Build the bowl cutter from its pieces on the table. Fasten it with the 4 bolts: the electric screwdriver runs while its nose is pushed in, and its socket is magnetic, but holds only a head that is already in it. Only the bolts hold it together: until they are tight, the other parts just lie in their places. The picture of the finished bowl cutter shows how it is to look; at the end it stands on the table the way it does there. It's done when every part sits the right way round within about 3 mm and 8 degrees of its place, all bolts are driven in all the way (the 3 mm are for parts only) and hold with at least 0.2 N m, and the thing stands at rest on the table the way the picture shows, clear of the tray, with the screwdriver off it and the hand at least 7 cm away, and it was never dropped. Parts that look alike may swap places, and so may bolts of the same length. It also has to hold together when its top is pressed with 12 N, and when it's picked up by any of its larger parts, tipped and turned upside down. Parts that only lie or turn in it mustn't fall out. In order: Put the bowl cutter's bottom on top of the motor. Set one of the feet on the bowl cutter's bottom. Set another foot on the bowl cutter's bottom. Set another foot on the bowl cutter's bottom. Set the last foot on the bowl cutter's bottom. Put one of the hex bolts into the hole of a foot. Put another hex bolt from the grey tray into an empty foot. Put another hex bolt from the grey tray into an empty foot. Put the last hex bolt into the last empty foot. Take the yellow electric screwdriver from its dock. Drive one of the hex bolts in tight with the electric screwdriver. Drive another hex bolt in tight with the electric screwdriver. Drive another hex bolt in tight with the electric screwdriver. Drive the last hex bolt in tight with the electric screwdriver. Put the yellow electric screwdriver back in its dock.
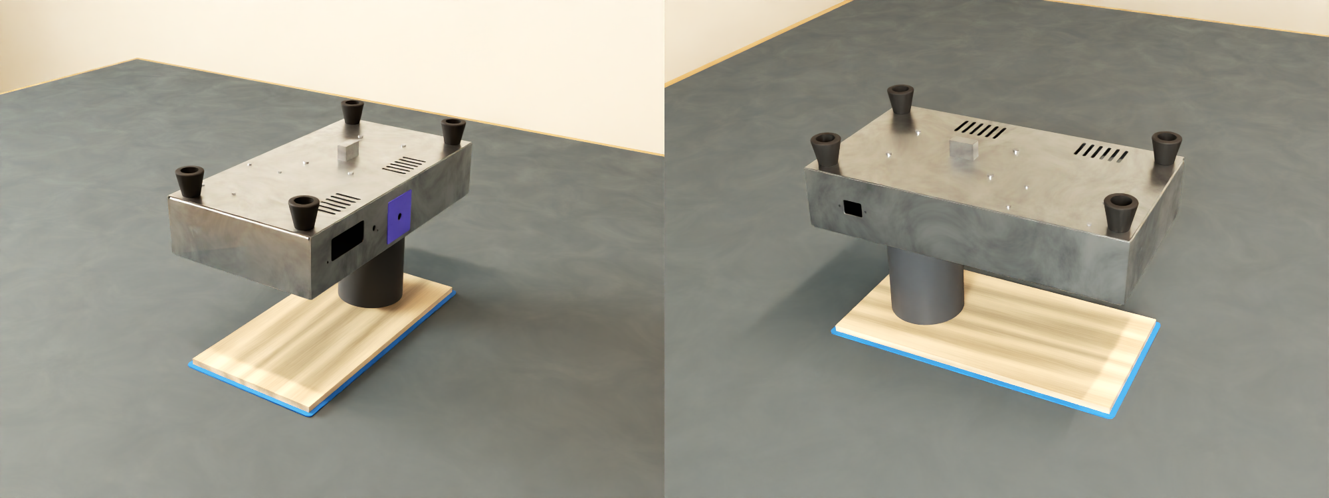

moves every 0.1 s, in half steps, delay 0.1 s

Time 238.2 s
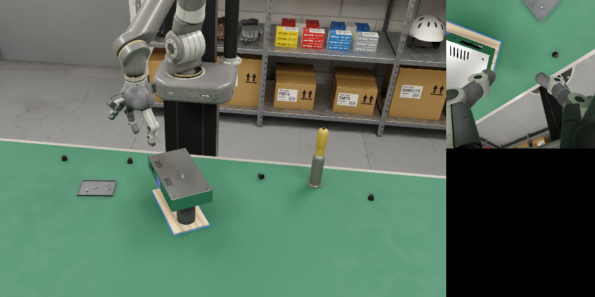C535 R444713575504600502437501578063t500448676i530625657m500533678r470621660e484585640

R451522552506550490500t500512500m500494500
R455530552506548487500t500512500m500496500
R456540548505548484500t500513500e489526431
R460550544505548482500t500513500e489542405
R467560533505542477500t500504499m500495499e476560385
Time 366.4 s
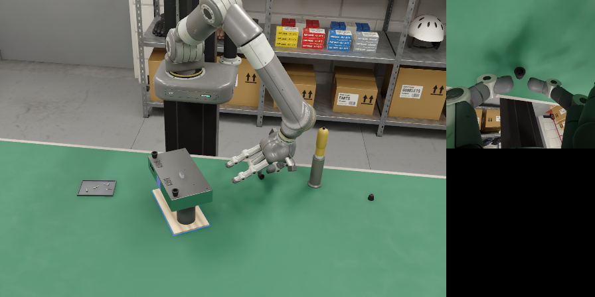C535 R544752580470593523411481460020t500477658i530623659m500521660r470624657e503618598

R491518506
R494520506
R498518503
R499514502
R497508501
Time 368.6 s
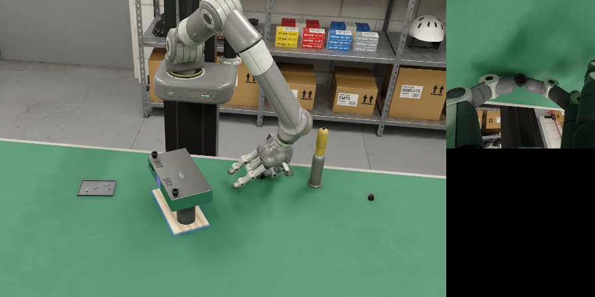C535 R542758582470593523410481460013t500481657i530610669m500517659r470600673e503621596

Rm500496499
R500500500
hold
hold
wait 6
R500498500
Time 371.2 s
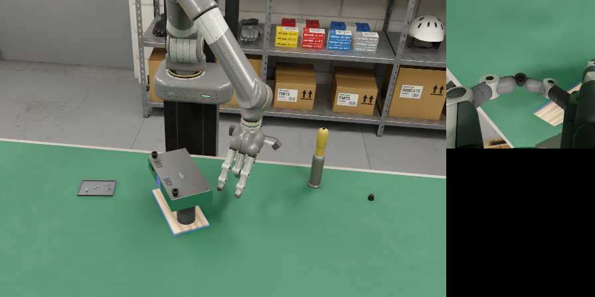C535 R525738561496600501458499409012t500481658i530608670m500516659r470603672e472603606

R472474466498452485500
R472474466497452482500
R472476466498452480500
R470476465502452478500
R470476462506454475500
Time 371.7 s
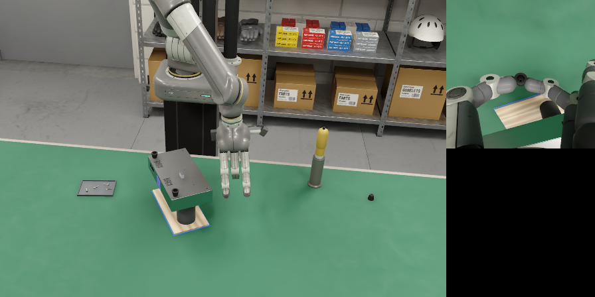C535 R517731551512599500505499400012t500481658i530608670m500516659r470603672e454604607

R470476462508458472500
R471478463510460469500e412574470
R471480463514462466500
R470480462520464465500
R472480461523466465500
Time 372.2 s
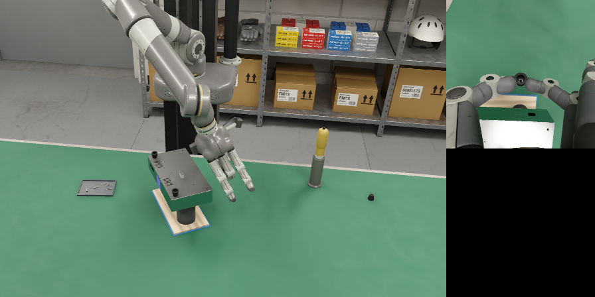C535 R509725541535592517545499411012t500481658i530608670m500516659r470603672e431621601

R474482462525470464500
R474484462531482463500
R472484461535494463500
R471484463534500469500
R471488463526500478500
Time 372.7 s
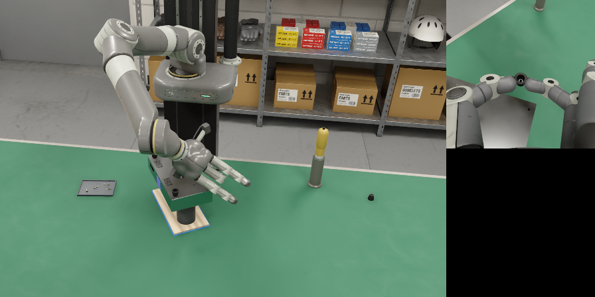C535 R501718530558568546563500422012t500481658i530608670m500516659r470603672e428646587

R476494463515500488500
R480502468
R490510482
R499514494
R502510501
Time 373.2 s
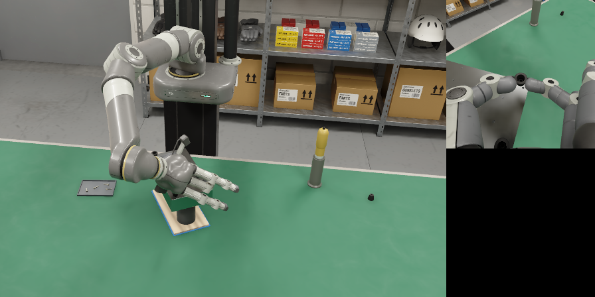C535 R494717522565555553562502422012t500481658i530608671m500516659r470603672e435659580

hold
hold
R500500500
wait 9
R500502500
R500506500
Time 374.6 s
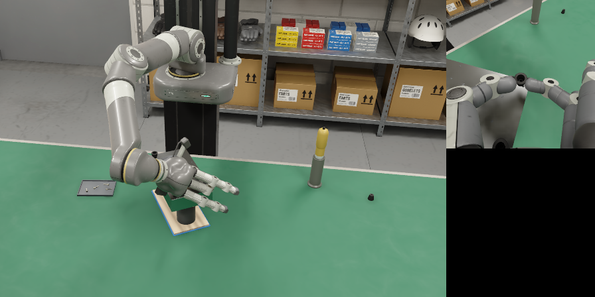C535 R495719522564555553563503422012t500481658i530608671m500516659r470603672e435659580

R499512502502500501500m500496499
R499516502503500502500
R500516500
R500514500502500501500
R498510499
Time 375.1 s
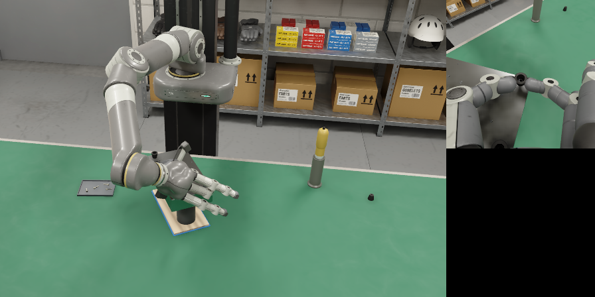C535 R495722522564555554563504422012t500481658i530608671m500516660r470603672e436661579

R498506499
hold
hold
Rt500501499i500502499m500498499
Rt500499500i500501500m500501500
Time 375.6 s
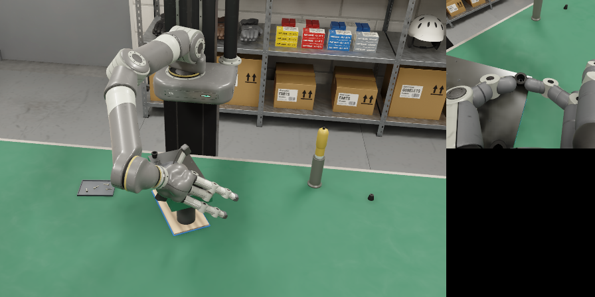C535 R494723522564555554563505422011t500481658i530608671m500516660r470603672e436662579

Rt500498500m500502500
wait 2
Rt500498500m500502500
Rt500496500i500504497m500503500r500505497
Rt500497500i500508494m500503500r500513492
Ri500514490r500516489
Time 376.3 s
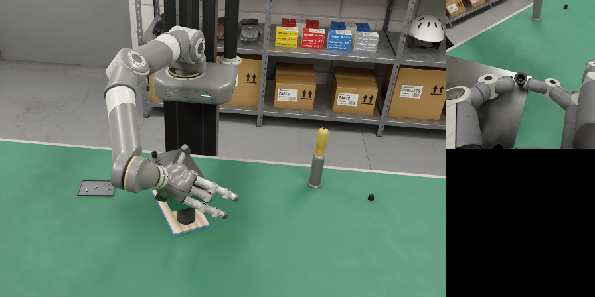C535 R494723522564555554563505422018t500478658i530607671m500519660r470603672e436662579

Rr500515489
Ri500509493m500501500r500510492
Ri500505496r500506495
Ri500505496r500503497
Ri500505496r500502498
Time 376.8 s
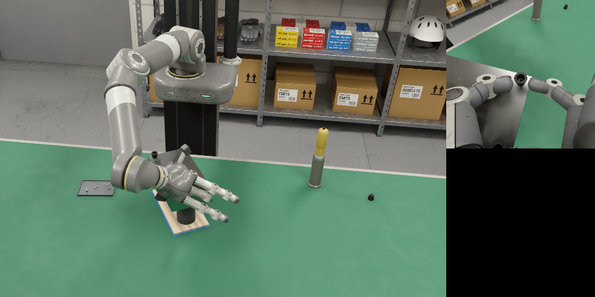C535 R494723522564555554562505422022t500477658i530619662m500521660r470623659e436662579

Ri500504496
Ri500503497
hold
hold
hold
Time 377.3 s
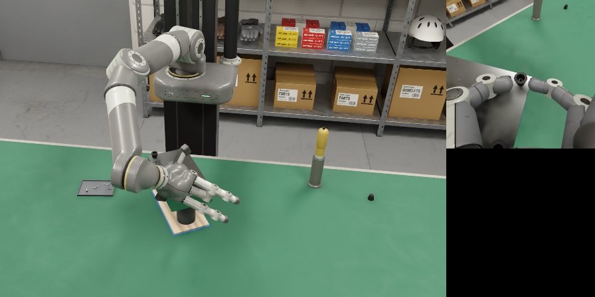C535 R494723522564555554563505422022t500476658i530624657m500522660r470624657e436662579

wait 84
R500498500
R497492498
R493482496
R492464495
R493444493
R496422495
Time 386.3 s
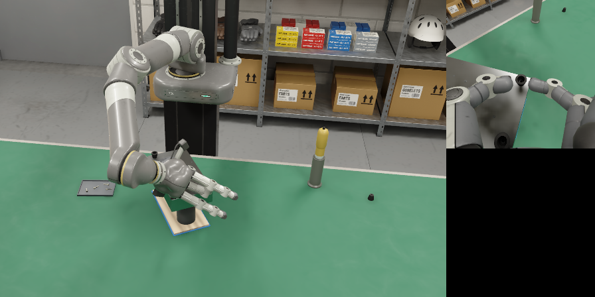C535 R493717521564555554562505422022t500476658i530624657m500522660r470624657e437660579

R498410499e505462508
R501408503
R499416502
R500432500
R502448501
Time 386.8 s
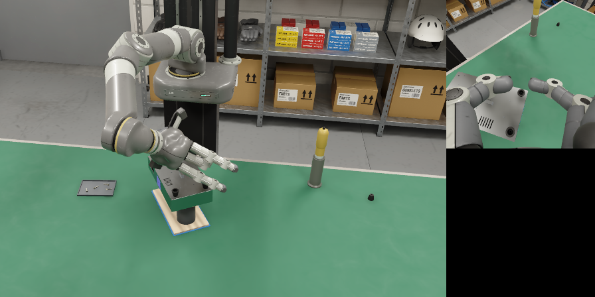C535 R492694521564555554562505422022t500476658i530624657m500522660r470624657e439650581

R502466501
R500482500
R500490500
hold
hold
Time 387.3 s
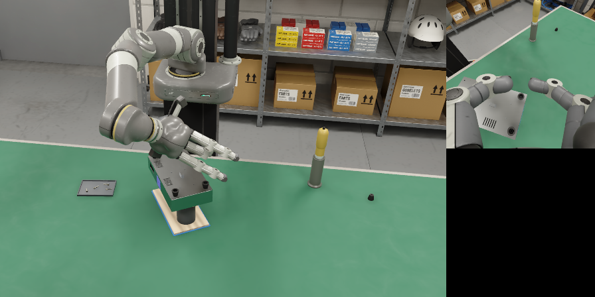C535 R492687520564555554562505422022t500476658i530624657m500522660r470624657e441647581

hold
hold
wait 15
R497500501 B500500496
R488500500500502500500 B499500488
R471500498500506500500 B497500478
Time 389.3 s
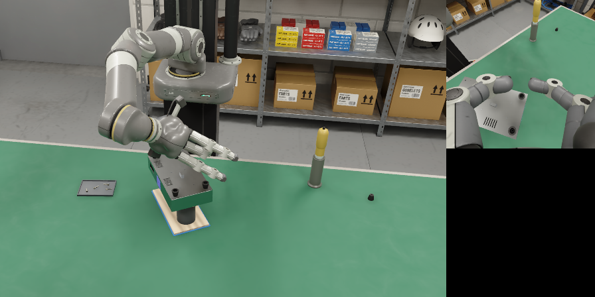C535 R491687521564555554562505422022t500476658i530624657m500522660r470624657e441647581

R454500497500508500500 B496500468
R449498498500508500500 B496500458
R451500499500508500500 B495500450
R456500503500508500500 B494500443
R461498506500508500500 B493500436
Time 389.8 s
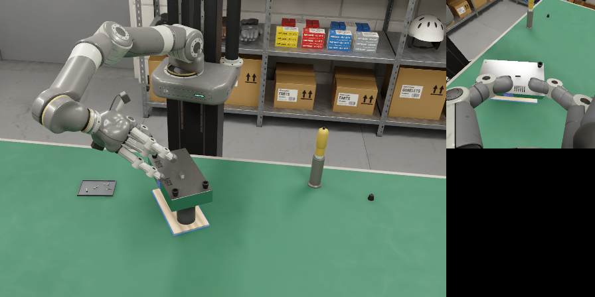C535 R455687523574555538543505410022t500476658i530624657m500522660r470624657e423647591

R462500507500508500500 B493500430
R467500507500506500500 B493501426
R474500507500504500500 B492501423
R484500506 B491501422
R491500506500502500500 B491501422
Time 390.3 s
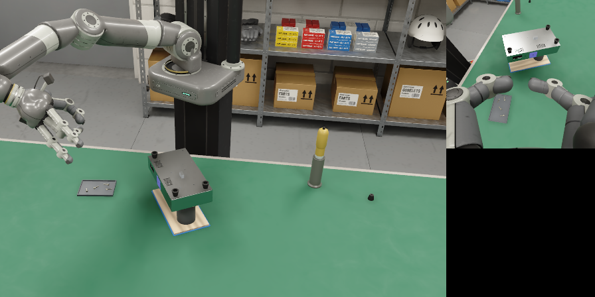C535 R404687542583555512511505401022t500476658i530624657m500522660r470624657e397646616

B492501423
B493501425
R505498496 B493501428
R511498493500498500500 B493501432
R516500489500496500500e502506494 B493500439
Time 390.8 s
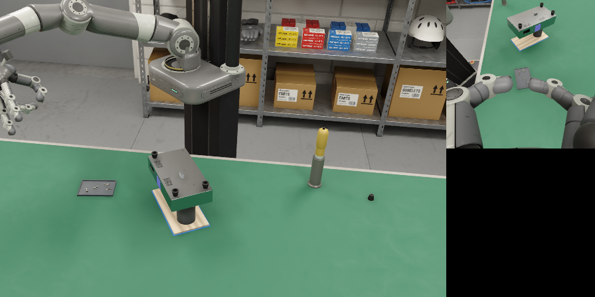C535 R367687572583555487481505402022t500476658i530624657m500522660r470624657e382646647

R520500480500494500500 B494500446
R523500475500494500500 B495500453
R525500471500494500500 B496500462
R528500471500494500500 B497500471
R530500464500492500500 B498500481
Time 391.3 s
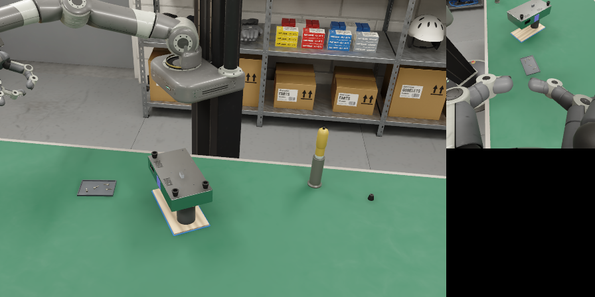C535 R355687590580555476469505405022t500476658i530624657m500522660r470624657e378647664

R531500463499490502500 B499500491
R532500464499492502500 B495500498
R528500471500494500500 B484500500
R520498484500496500500 B470500501
R513496491 B458500501
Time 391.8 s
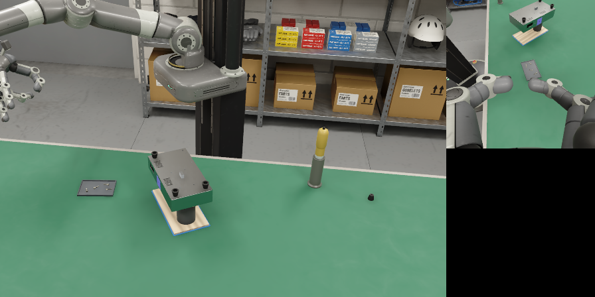C535 R364688587581555480473505404022t500476658i530624657m500522660r470624657e382647663

B449500500
R500498500500500500500 B443500500
B441500500
R500500500 B443500500
B448500500
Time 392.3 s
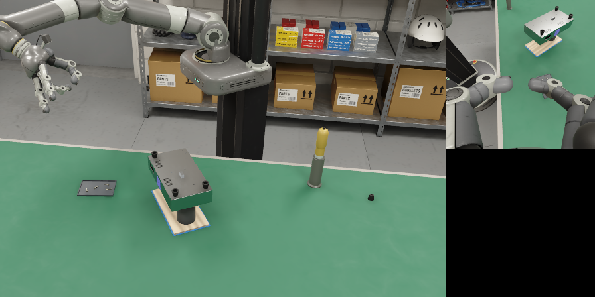C535 R391687601581555480474505404022t500476658i530624657m500522660r470624657e407647676

B458500500
B470500500
B483500500
R499502497 B496500503
R504502493500498500500 B504500509
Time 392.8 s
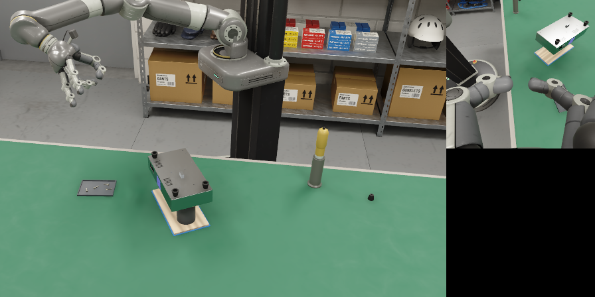C535 R406687610581555480474505404022t500476658i530624657m500522660r470624657e424647686

R513502482500496500500 B507500518
R527500472500492500500 B510500529
R535498468500490500500 B514501539
R536502466502492501500 B517501547
R537502471502492501500 B519501554
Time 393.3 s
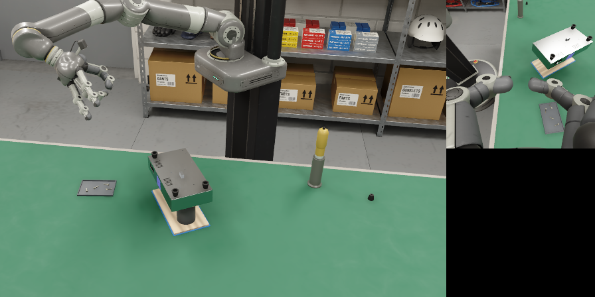C535 R420687589583555494490505401022t500476658i530624657m500522660r470624657e425647671

R534498479500492500500 B521501561
R532500480500494500500 B524501568
R528500482500496500500 B525502572
R525500487498494499500 B526502576
R521500492 B527502577
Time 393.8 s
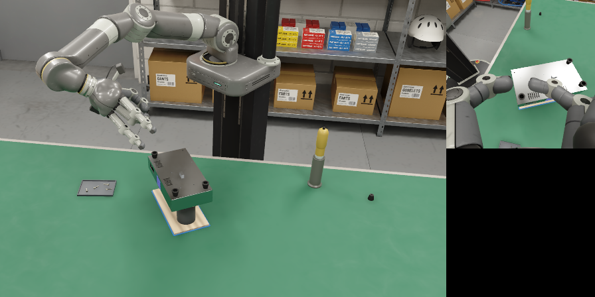C535 R456687555581555520521505402022t500476658i530624657m500522660r470624657e435647636

R512500496500498500500 B528502578
R507498500 B527502577
R504498500 B526502576
R497500501 B525502572
R488500500500502500500 B524502568
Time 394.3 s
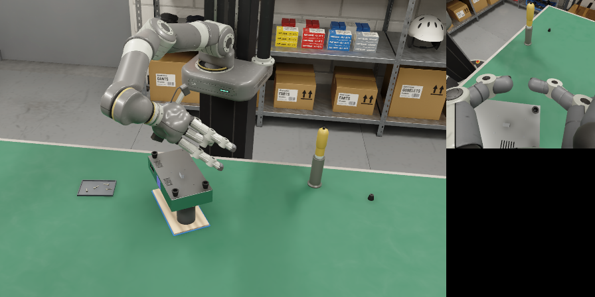C535 R499687533571555545551505414022t500476658i530624657m500522660r470624657e454647602

R481500500500504500500 B522502562
R476498501500506500500 B520501555
R469498500500506500500 B517501548
R463500495500506500500e477506507 B514501541
R464500494500506500500 B510501532
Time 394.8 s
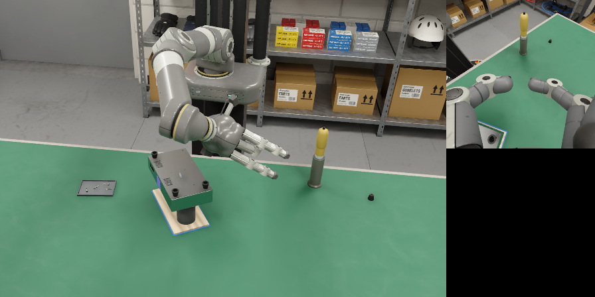C535 R525687524562555556565505424022t500476658i530624657m500522660r470624657e470647583

R458498495500508500500 B507501521
R453498496500508500500 B504501511
R450500492498508499500
R457500494500508500500
R472498499500506500500
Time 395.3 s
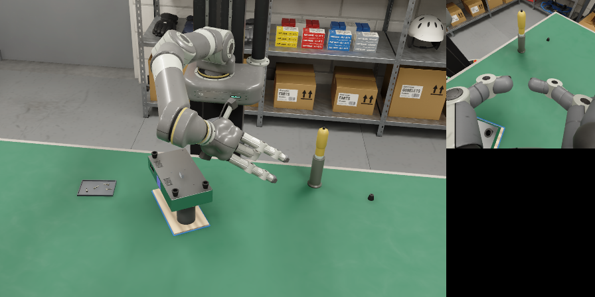C535 R522687520563555555563505423022t500476658i530624657m500522660r470624657e470647580

R488500500
R496500500
hold
hold
hold
R498500499
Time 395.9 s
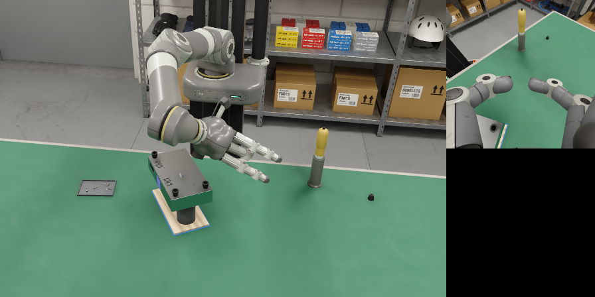C535 R519687520564555554562505422022t500476658i530624657m500522660r470624657e468647581

hold
R502500501 B500500500
hold
hold
hold
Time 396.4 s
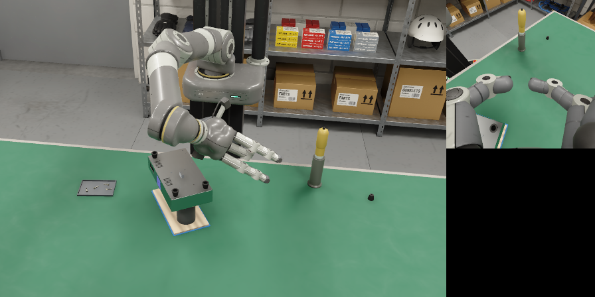C535 R519687520564555554562505422022t500476658i530624657m500522660r470624657e468647581

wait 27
Rt500499501m500501501
Rt500489510m500511510
Rt500467520m500534519
Rt500448519m500555518
Rt500445510m500551509
Rt500460500
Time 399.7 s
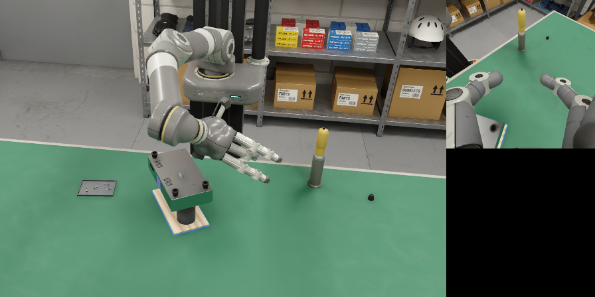C535 R519687520564555554562505422080t500450677i530624657m500553679r470624657e468647581

Rt500477496m500518497
Rt500490497
Rt500495498
hold
hold
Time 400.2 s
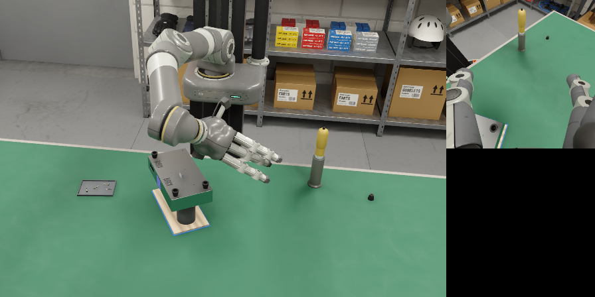C535 R519687520564555554562505422152t500409676i530624657m500590679r470624657e468647581

hold
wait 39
R502500501t500507500m500494500
R510504504498500503500t500512500m500489500
R521508508496502507500t500512500m500489500
R538514515491502511500t500510499m500490499
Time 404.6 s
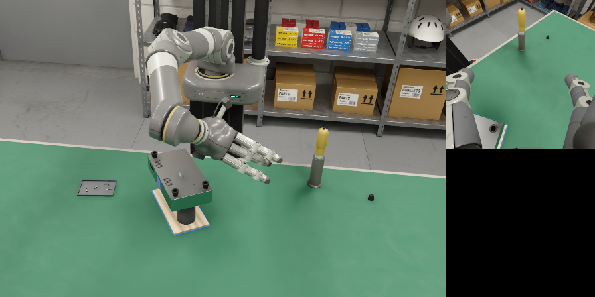C535 R520688520563556554562505422147t500414676i530624657m500584679r470624657e468646581

R554522520488504516500t500508499m500490499
R574528526484506521500t500507500m500490500
R585534530481506526500t500506500m500489500
R589534531478506527500t500507500m500488500e517442525
R589534531478506527500t500507500m500489500
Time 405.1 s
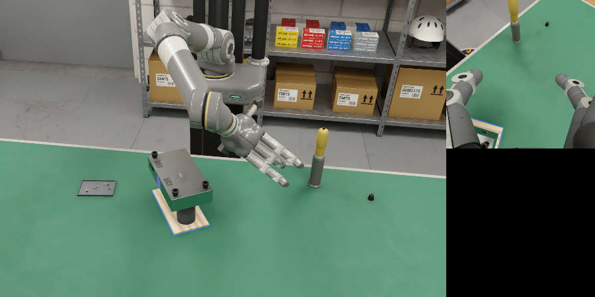C535 R536695526554572544559506419118t500426676i530624657m500568678r470624657e467633587

R590536533478506527500t500508500m500488500
R592534535478506527500t500508500m500488500
R593536533478506527500t500509500m500488500
R591538532478506527500t500509500m500488500e570464509
R592536535478506527500t500509500m500488500
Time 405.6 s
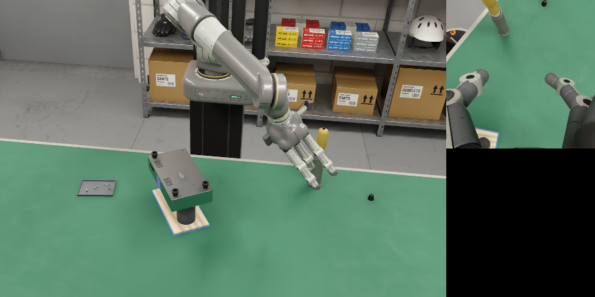C535 R561705535535590527553505415090t500436676i530624657m500550678r470624657e480620592

R592536535480506528500t500509500m500488500
R590536533480504528500t500509500m500488500
R591540532477504528500t500510500m500488500
R591540532477504528500t500511500m500488500e608502509
R593538533478504527500t500512500m500495500
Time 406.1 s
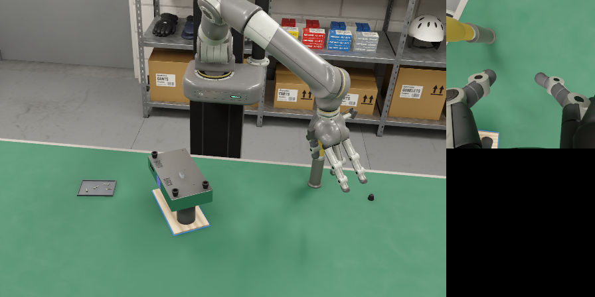C535 R585716543511599508547502412060t500449676i530624657m500532678r470624657e506614594

R593540533478506527500t500512500m500494500
R592542535478506527500t500512500m500497500
R592542535477504528500t500513500
R591542532479504529500t500513500
R590546533480504528500t500504499i500499501m500493498r500499501
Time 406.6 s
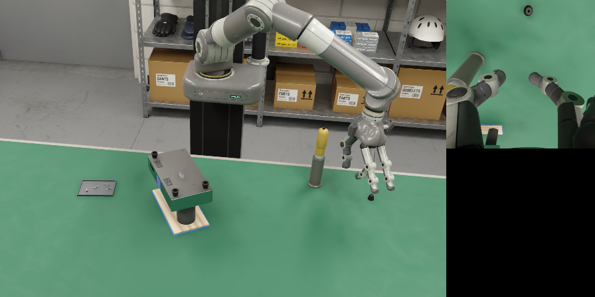C535 R610727552485598490543497410035t500465676i530624657m500524678r470624657e539622598

R585550530478504527500t500511496i500494505m500481493r500495505
R572554524479504525500t500516494i500493506m500473489r500493506
R556558519484502521500t500500501i500499501m500506502r500499500
R530556509490500512500t500497502i500504496r500504497
R506546502t500494503
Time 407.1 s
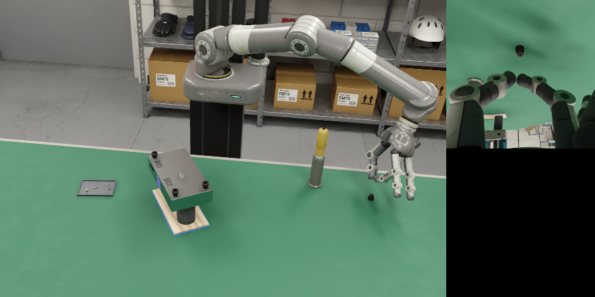C535 R631740559462589476540492409000t500481673i530619661m500504671r470619662e572647611

R496530495
R497518498e498512492
R498508499500500500500
Ri500501500
R500498500
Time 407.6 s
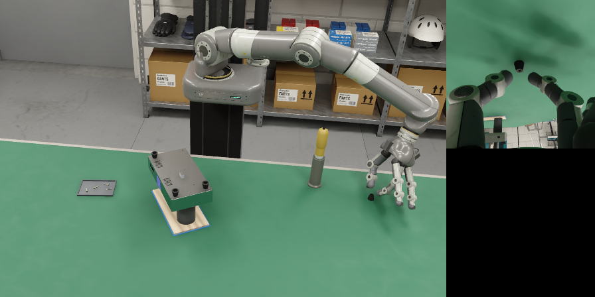C535 R632748559460588474540491409024t500475676i530624657m500522678r470625657e574654611

hold
hold
hold
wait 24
R498502499
R496506500
